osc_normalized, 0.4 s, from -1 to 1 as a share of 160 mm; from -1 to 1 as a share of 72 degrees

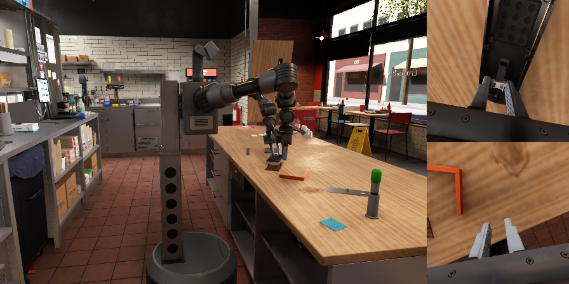R 450 -298 909, 0 0 -100, -26 -97 0, 25. L 558 82 838, 27 4 -96, -82 53 -21, 27. Base. Camera -139 -1660 1272, 16 97 -19, 99 -16 0

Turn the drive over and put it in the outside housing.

[0.000, 0.000, 0.000, 0.000, 0.000, 0.000, 0.55, 0.002, -0.005, -0.041, 0.000, 0.000, 0.000, 1.00, 0.000, 0.000, 0.000]
